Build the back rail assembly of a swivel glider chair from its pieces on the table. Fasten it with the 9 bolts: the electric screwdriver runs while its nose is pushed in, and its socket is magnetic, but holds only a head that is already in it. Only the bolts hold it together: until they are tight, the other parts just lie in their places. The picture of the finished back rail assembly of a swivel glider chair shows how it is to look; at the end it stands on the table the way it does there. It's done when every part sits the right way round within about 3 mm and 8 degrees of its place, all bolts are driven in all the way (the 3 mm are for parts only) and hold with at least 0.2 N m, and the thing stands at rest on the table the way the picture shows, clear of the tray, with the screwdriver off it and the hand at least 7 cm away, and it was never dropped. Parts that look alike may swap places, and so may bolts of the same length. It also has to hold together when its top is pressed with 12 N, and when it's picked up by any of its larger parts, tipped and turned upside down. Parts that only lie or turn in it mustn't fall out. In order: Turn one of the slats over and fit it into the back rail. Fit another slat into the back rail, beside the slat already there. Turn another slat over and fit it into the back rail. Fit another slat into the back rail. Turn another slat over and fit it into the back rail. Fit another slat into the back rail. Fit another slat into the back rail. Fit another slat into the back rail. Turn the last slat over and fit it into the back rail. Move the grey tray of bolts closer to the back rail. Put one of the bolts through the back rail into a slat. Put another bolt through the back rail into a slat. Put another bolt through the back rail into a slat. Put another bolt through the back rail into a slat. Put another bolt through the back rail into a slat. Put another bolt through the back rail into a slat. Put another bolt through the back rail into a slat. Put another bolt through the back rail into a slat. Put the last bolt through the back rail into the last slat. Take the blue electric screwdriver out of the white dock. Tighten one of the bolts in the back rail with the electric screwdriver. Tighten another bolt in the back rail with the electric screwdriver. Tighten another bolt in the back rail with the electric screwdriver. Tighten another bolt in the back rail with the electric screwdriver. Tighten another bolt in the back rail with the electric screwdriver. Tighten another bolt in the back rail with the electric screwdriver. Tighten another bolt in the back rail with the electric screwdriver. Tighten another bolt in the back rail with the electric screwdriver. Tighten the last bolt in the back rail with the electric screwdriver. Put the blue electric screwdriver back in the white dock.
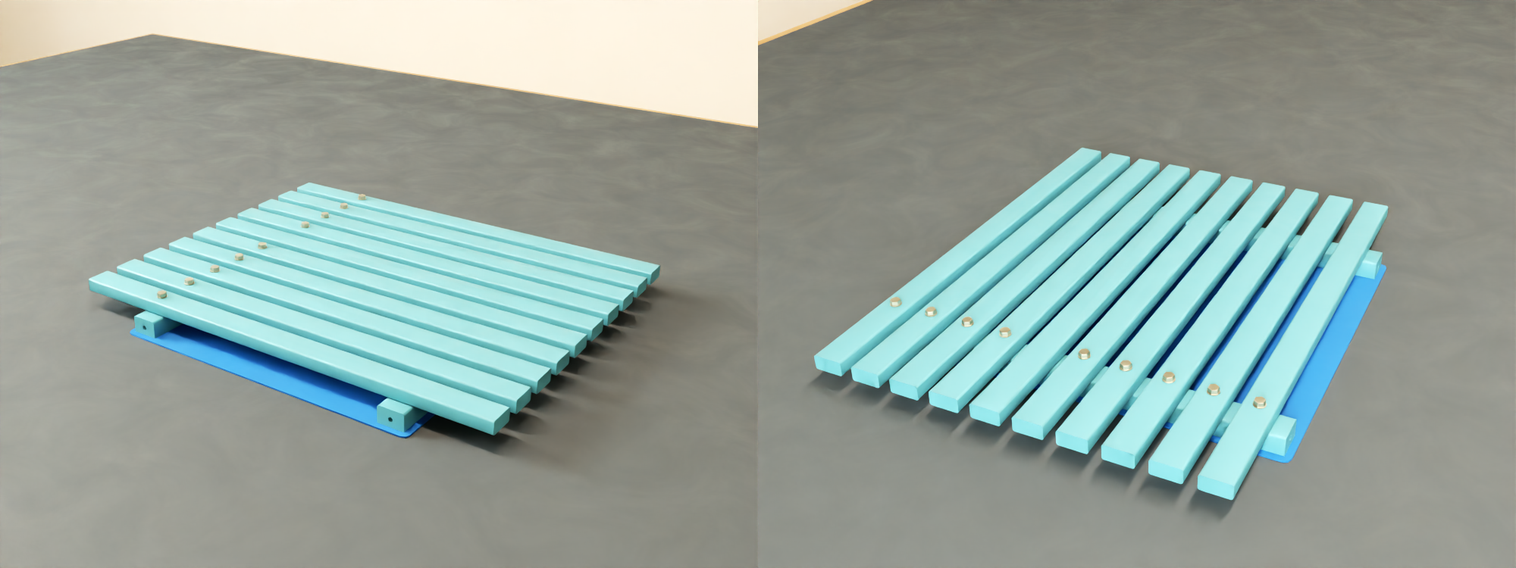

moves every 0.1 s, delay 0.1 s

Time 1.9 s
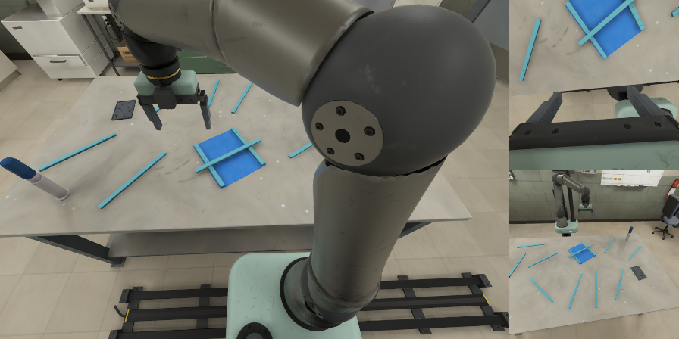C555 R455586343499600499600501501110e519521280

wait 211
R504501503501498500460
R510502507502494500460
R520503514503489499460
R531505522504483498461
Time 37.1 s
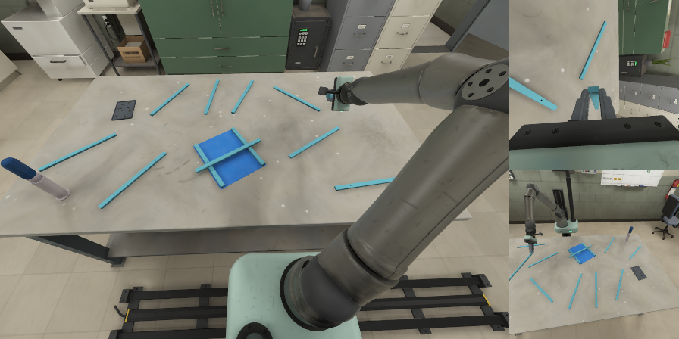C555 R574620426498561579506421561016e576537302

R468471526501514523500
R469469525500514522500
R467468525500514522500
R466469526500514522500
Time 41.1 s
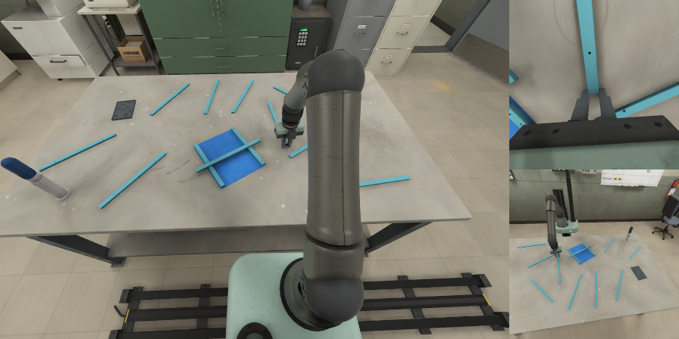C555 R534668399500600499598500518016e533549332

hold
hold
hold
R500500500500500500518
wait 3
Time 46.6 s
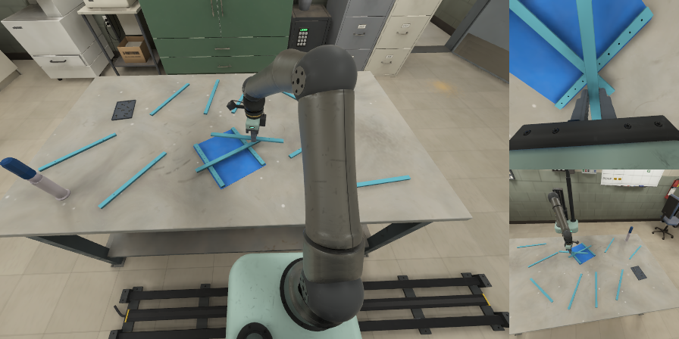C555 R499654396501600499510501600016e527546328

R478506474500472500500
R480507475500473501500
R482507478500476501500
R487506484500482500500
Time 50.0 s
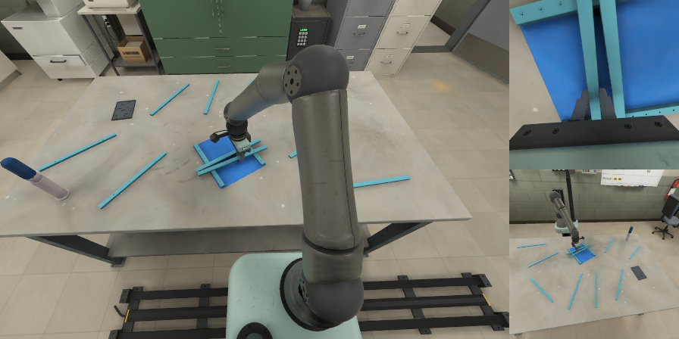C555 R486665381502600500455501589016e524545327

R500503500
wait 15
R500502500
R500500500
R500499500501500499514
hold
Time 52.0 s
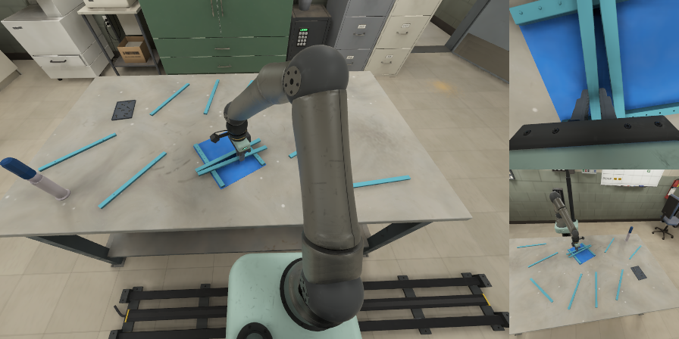C555 R486665381503600501455501589019e524545327

hold
hold
R500499500501500501500
R500499500504498503500
R500498501509496506500
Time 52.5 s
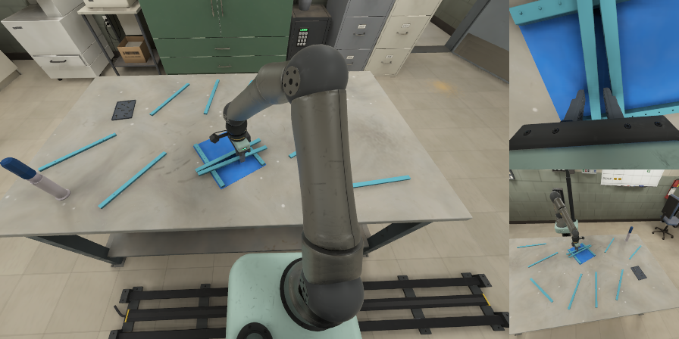C555 R486665381503600502455500589030e523545326

R500496500513494509500
R500495500514494510500
R499497502511495508500
R497498504507497505500
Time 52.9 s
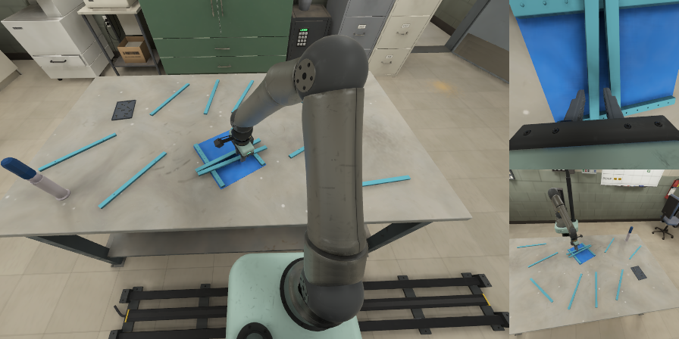C555 R486663382491598519449479584030e527539321

R497499505
R497501505501500501500
R496502506
R496501506
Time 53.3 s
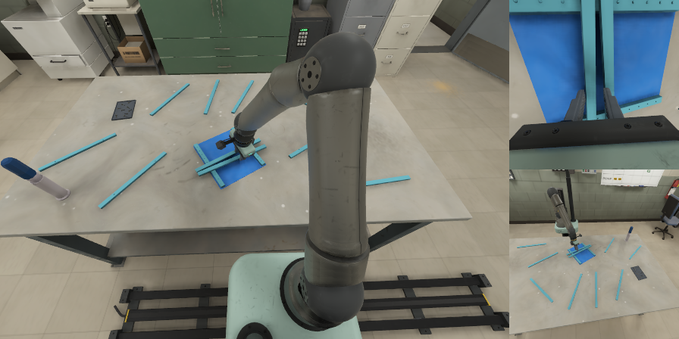C555 R485663384486596525448471581030e528539320

R498500505
R499500503
hold
hold
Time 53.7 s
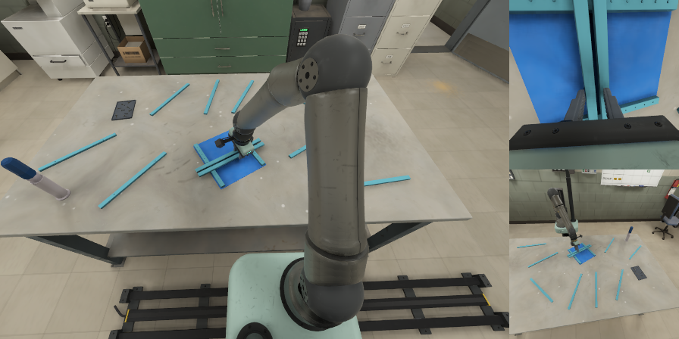C555 R484663386485596525448471581030e528540322

R500500499
R501500498
hold
hold
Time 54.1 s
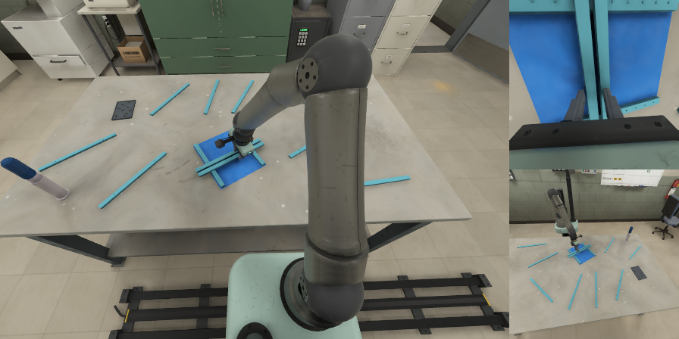C555 R484663385485596525448471581030e528539321

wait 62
R500498500
R500494500
R503488499500500500504
R510482497499501500500
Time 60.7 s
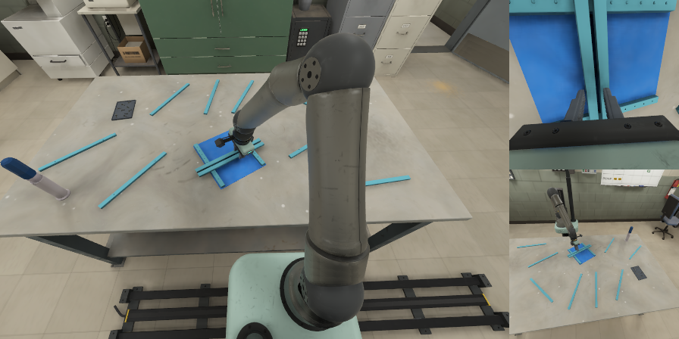C555 R484661385485596525448471581030e528539321

R519479494498502500500
R531480491498503499500
R541484488497503499500
R545487487496504499500
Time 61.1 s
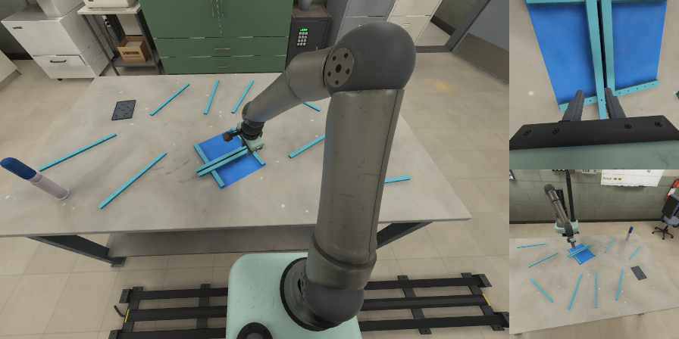C555 R497652381487597522451474583034e538532312

R546490487496505499500
R546492487496505499500
R547493487497504499500
R548494487497504499500
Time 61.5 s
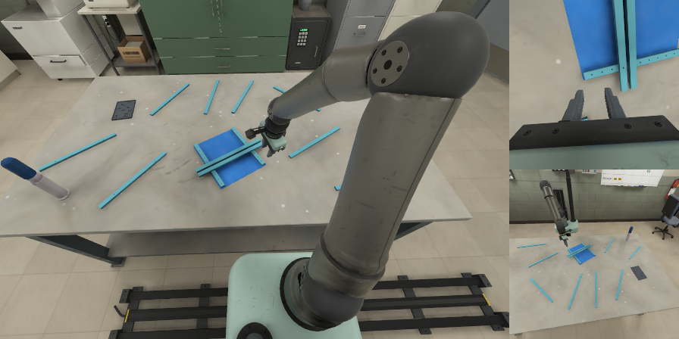C555 R515648376490598519457479588034e545529305

R548495486496505499500
R547496488496505499500
R546498487496504499500
R547499486497504498500
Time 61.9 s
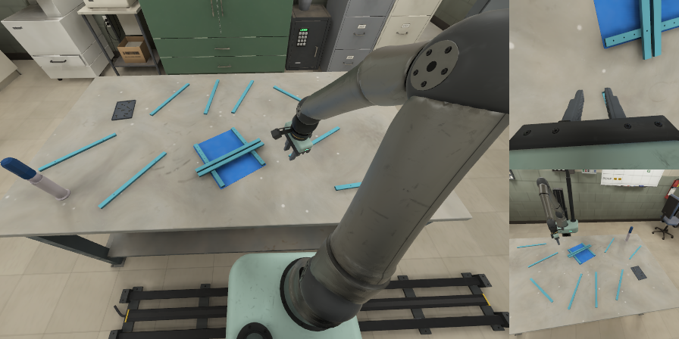C555 R536646370492599514463484591034e552526298

R547499486497505498500
R547499487497505499500
R547500488497505499500
R548501487497505498500
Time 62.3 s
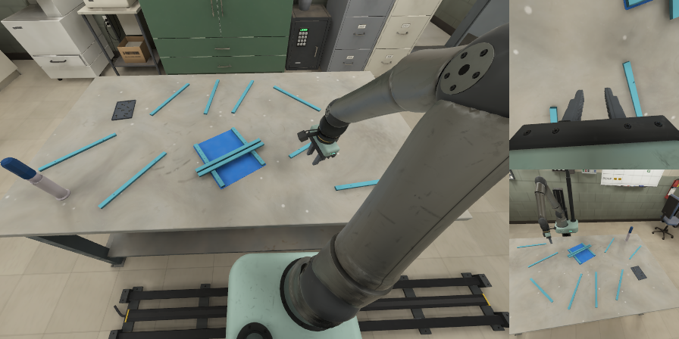C555 R557646364494599510469488594034e557525292

R548502487496504498500
R548504487497504498500
R548505487497505498500
R548505487497505498500
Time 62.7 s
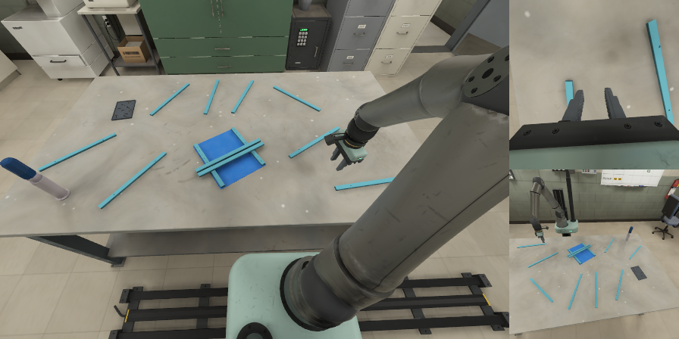C555 R578647357498600506475494597034e562526290

R547507487497505498500
R545509486497505498500
R540508488498504498500
R530507491498503498500
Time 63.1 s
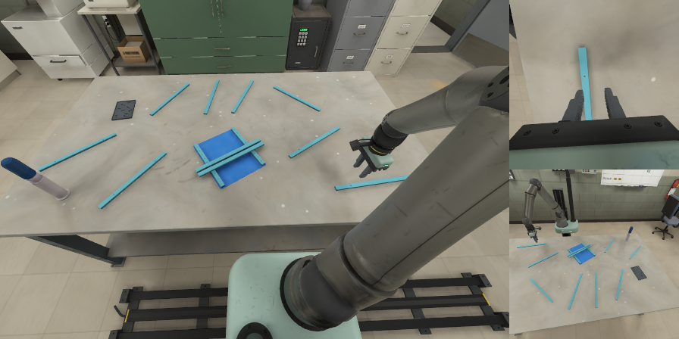C555 R598650351500600501482499598034e570529291

R519505495
R508503498
hold
hold
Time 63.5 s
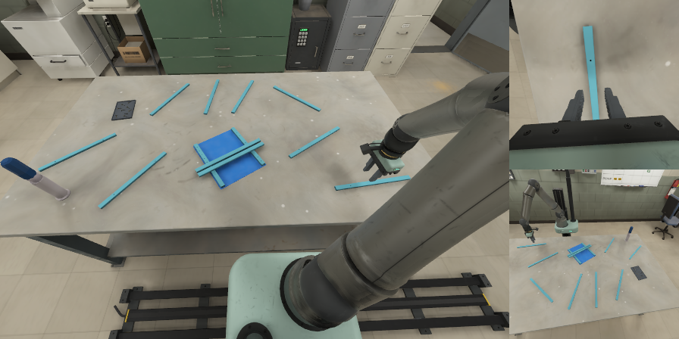C555 R605652349501600500484500599034e574531291

hold
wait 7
R500501500
R500508500
R499517499
